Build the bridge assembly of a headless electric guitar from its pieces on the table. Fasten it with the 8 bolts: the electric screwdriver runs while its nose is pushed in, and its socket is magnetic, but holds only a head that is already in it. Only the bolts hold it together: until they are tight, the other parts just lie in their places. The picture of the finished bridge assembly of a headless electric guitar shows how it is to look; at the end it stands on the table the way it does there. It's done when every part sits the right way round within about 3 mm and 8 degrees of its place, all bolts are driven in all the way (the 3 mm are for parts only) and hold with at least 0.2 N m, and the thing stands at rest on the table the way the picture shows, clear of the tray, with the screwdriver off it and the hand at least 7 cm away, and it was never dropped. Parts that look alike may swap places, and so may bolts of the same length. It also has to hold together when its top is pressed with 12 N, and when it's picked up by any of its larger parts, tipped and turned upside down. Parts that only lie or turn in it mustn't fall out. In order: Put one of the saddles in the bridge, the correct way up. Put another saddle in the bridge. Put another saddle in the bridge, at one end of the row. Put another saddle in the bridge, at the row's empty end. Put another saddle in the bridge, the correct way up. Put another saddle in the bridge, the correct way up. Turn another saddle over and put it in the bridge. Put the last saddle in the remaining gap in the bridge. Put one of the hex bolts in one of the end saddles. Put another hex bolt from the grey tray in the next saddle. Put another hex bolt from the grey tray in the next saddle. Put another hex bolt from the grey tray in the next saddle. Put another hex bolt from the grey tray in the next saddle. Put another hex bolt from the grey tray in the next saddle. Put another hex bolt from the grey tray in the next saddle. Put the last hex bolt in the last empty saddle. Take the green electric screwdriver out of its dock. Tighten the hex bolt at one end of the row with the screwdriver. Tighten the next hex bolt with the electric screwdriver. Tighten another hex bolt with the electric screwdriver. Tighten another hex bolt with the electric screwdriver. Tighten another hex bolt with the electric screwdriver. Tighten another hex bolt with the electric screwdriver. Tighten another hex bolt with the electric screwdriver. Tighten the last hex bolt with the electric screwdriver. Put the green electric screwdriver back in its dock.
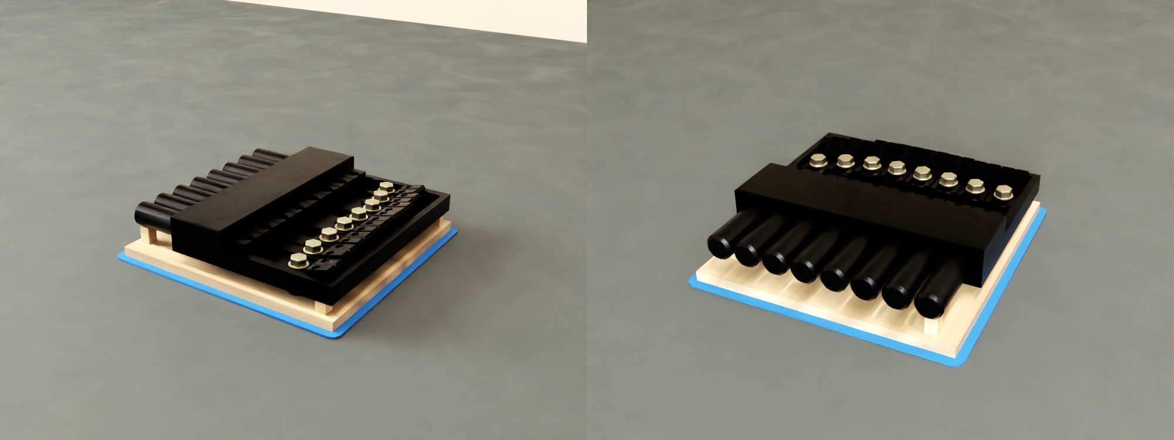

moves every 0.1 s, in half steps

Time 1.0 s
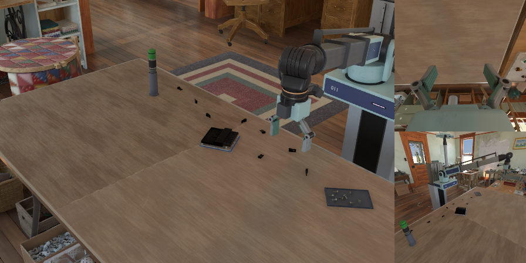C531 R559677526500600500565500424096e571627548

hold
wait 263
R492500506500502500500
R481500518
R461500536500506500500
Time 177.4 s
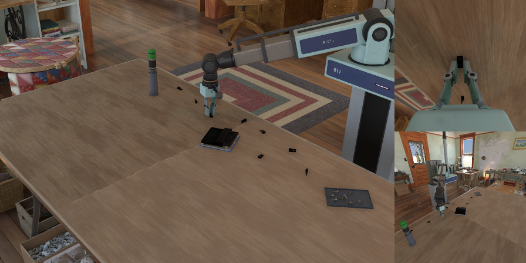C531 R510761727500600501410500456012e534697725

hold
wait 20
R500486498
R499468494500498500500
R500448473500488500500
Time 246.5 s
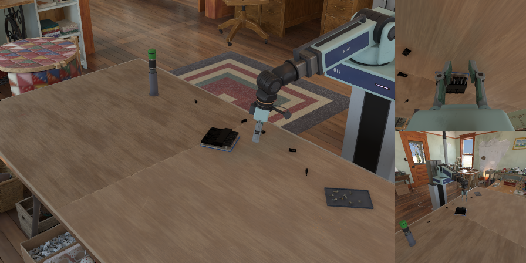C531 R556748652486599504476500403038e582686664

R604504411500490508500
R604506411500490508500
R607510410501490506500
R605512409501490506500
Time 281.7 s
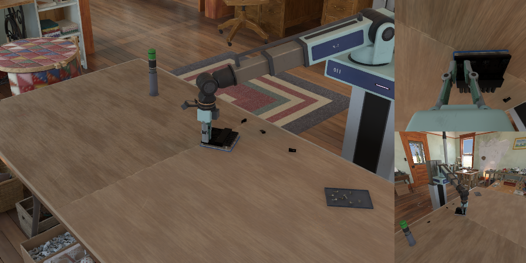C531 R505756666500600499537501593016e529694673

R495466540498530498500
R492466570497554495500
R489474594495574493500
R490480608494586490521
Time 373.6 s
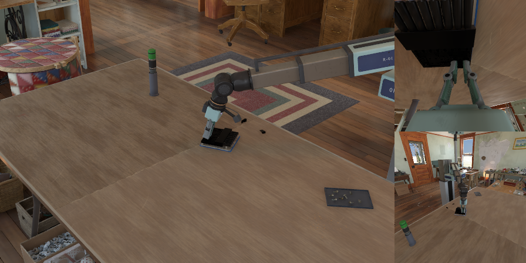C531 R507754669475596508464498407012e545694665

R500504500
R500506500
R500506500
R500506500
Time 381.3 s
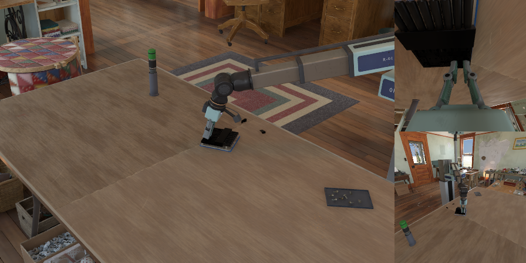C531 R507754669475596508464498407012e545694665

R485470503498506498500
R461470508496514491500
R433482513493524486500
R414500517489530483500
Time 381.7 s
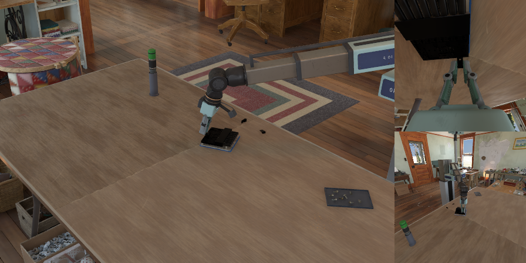C531 R502749670479597508458498409012e538690666

R412522517489532483500
R425542514489528485500
R446550510492520490500
R470550507495512495500
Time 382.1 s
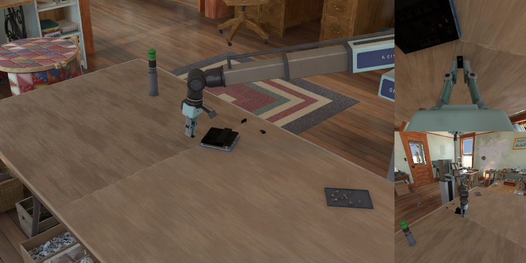C531 R488755672489599504443497418012e519694669

R485540503
R496530501
R500520500
hold
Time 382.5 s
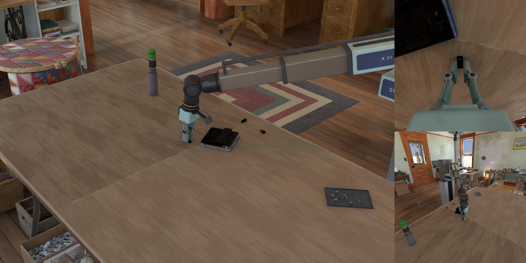C531 R486761673489599504441497419013e517699670

R500506500500500498514
R502504500500500498507
hold
hold
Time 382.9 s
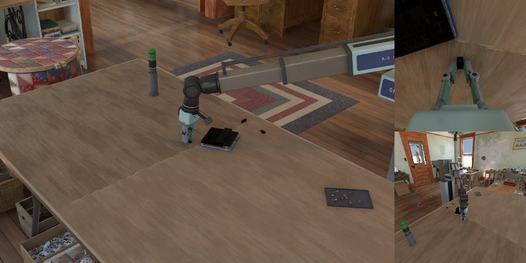C531 R487761673490599504441497419020e517700670

hold
hold
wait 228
R498500500498500498500
R498500500496500491500
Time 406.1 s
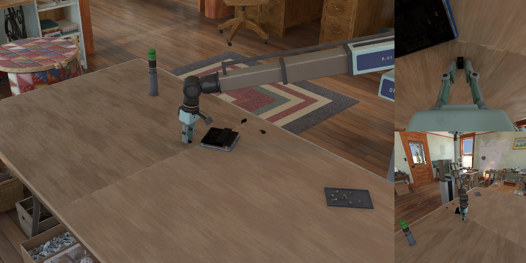C531 R487761673490599504441497419020e516700670

R496498499495500487500
R496498501495500485500
R498496502497500487500
hold
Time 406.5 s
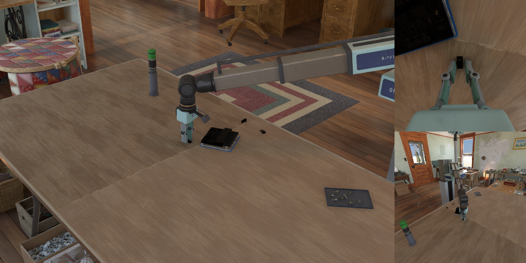C531 R486761673497600501441500419020e511699672

hold
R500500500498500500500
R498500500498500500490
hold
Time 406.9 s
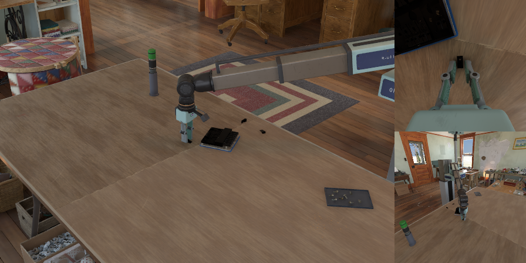C531 R486761673500600500441500419019e511699672

R500500500
hold
hold
R500500500500500500497
R500500500500500500506
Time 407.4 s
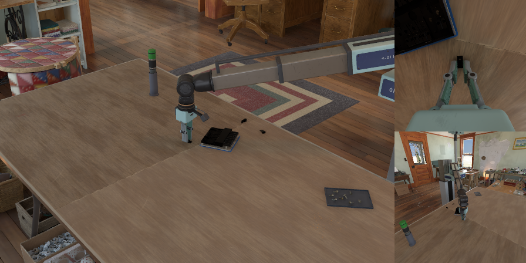C531 R486761673500600500441500419012e510699672

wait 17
R500498500
R502482500
R509464498502498502500
R532444495505490507500
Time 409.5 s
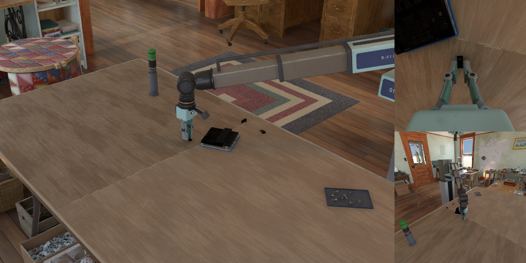C531 R487757673499600500441500419012e511697672

R558436489508480512500
R582450484511472517500
R590472482510468519500
R582496482509472516500
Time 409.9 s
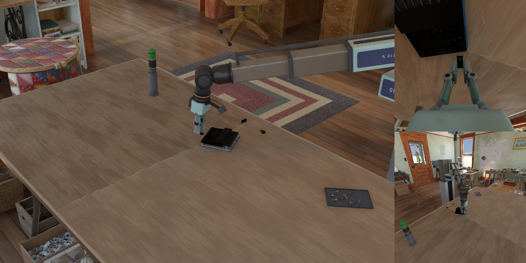C531 R500749670489599505455500411012e528689668

R565512486507478514500
R541524493504486509500
R519526496
R506518499
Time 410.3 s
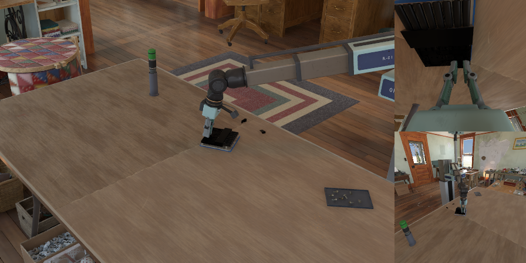C531 R507753669484598506462500407012e540692665

hold
hold
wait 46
R500502500500500502500
hold
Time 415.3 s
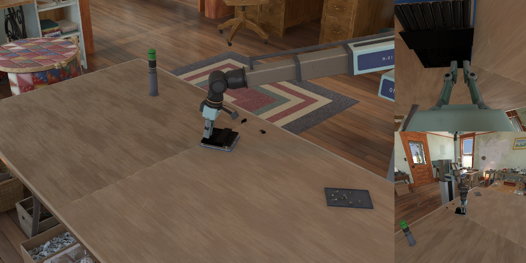C531 R507753669484598506462499407012e540693666

hold
hold
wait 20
R500504500
R500506500
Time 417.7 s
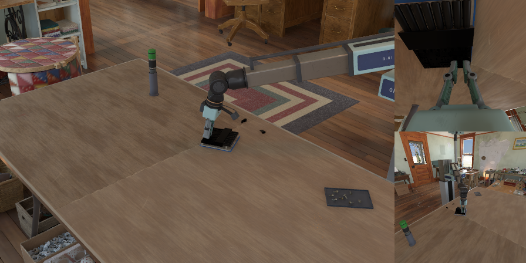C531 R507754669483598506462499407012e541693666

R500508500
R500508500
R500506500
R500506500
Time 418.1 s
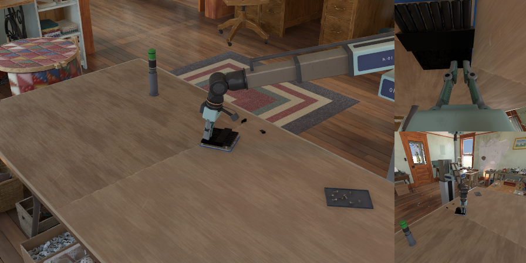C531 R507755669483598506462499407012e541694666

hold
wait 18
R500500500500500500514
R500500500500500500504
hold
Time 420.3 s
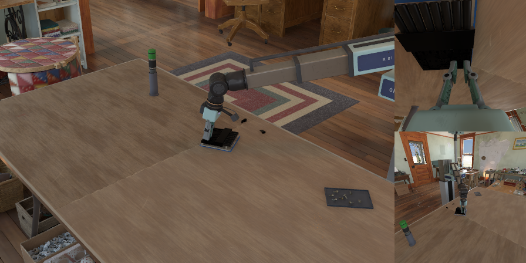C531 R507755669483598506462499407025e541694666

hold
hold
hold
hold
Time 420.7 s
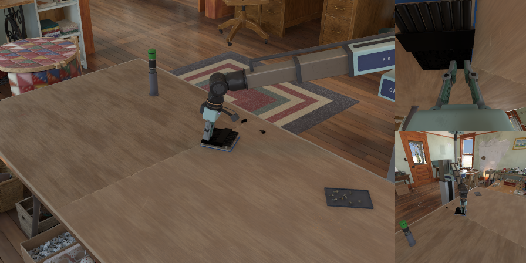C531 R507755669483598506462499407017e541695666

hold
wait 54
R502492500
R504478501500502500500
R523466507500510500500
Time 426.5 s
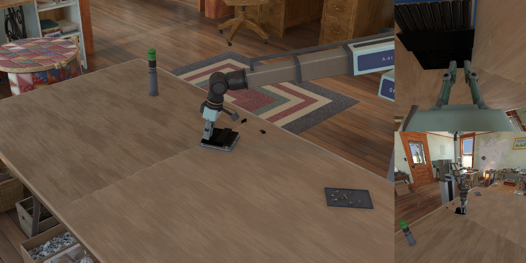C531 R507754669483598506462499407017e541693666

R552460516500520500500
R580466527500530498500
R598474531498538498505
R607486535498542498500
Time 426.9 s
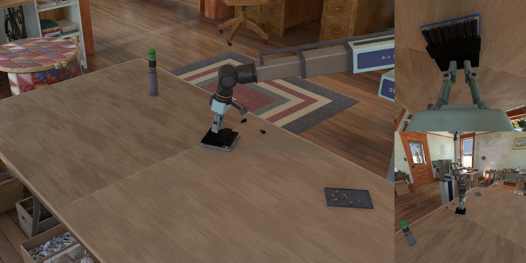C531 R518748672485598508449499414017e551688668

R611492534498544498500
R611498534500544498500
R609502533500544498500
R609506533499544496500
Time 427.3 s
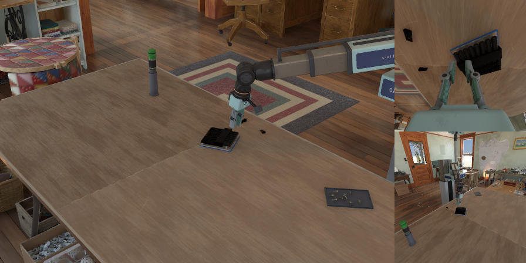C531 R537747678488599511428499430022e568687671

R610510531499544496500
R608518531498542498500
R604526530498540498500
R590534529498536498500
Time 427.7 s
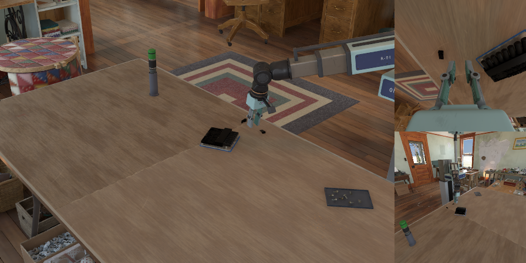C531 R555750683492599513413500450021e584689675

R573542523500530498500
R548542515500520498500
R525536508500510500500
R509526504
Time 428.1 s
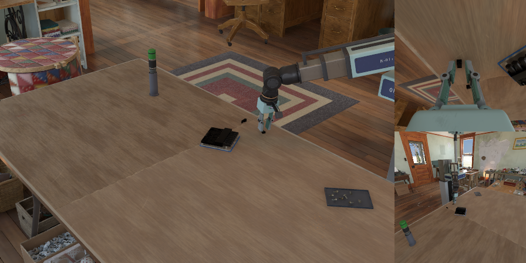C531 R565757687495599513407500463022e592694677

R502514500
hold
hold
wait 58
R500502500
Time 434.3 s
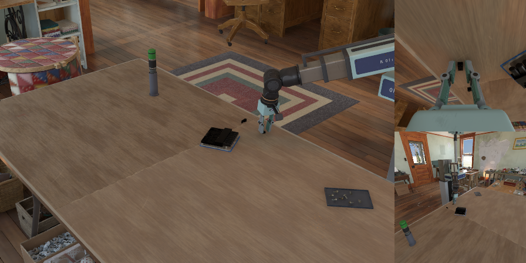C531 R565759687495599513407500463022e592695677

R500506500
R500512500
R500514500
R500512500500502500500
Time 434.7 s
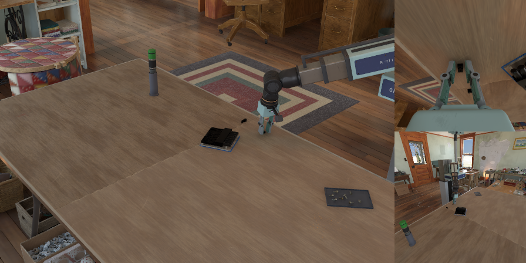C531 R565760687495599513407500463022e592697677

R500508500
R500506500
hold
hold
R500500500500500500488
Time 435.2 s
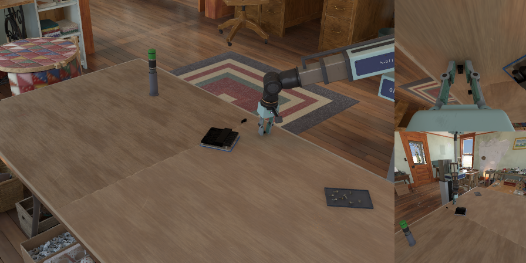C531 R565761687495599513407500464022e592698677

hold
hold
hold
hold
hold
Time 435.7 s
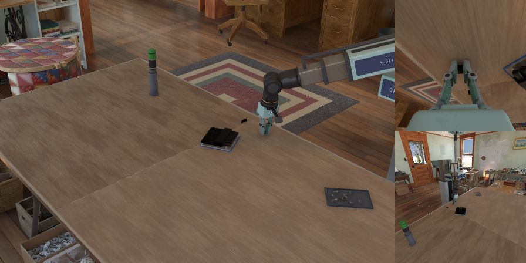C531 R565761687495599513407500464012e592698677

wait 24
R500490500498500500500
R498474500496500499500
R494460492481502494500
R486454480458504486500
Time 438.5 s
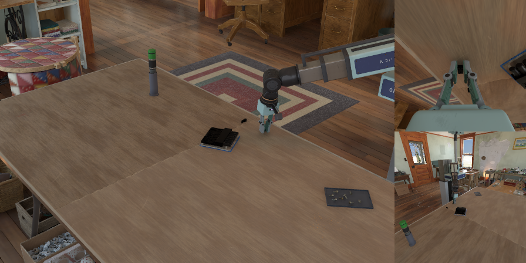C531 R565758686496599510407500464012e591695678

R476458470437506481500
R470466462423508478500
R466476459417508477500
R467484458413508476500
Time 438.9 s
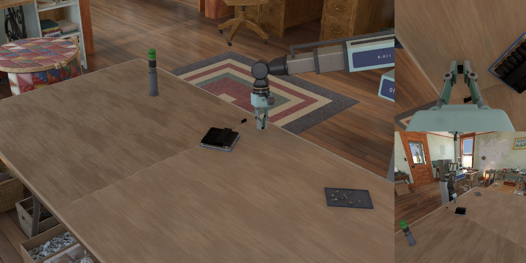C531 R562752681505597477405498468013e581692692

R467492458411508476500
R469498458411508476500
R469502458413508476500
R469508458416508475500
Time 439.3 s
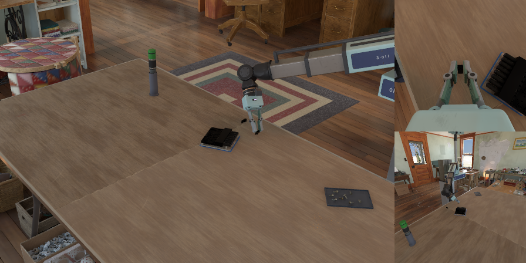C531 R556751674515572432403497475013e569705707

R472512463423508476500
R475516466433506481500
R483518476450506486500
R489522485469504491500
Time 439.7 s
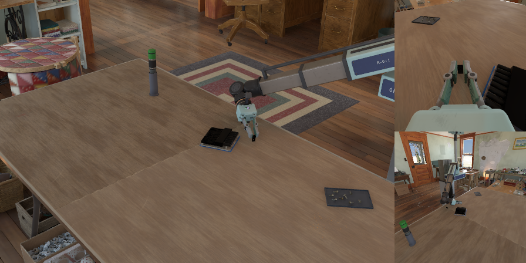C531 R551754667519531407402499480012e562726713

R495520493484502496500
hold
R500504498498500500500
R500500500
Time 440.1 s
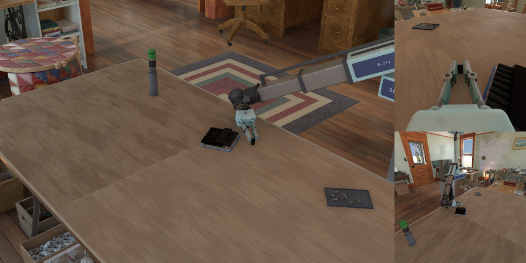C531 R551756666518524405402500481012e562732713

hold
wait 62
R499504504
R498508510
R496512518502500500500
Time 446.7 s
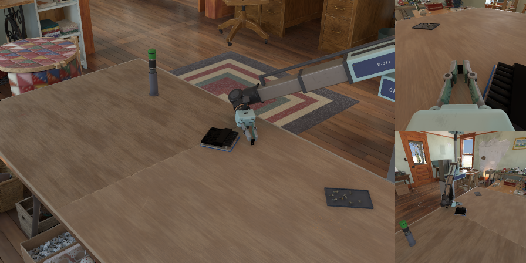C531 R550757667518524405402500481012e561732714

R495510521506500501500
R497508524510500500500
R497508524514500501500
R497508520524500503500
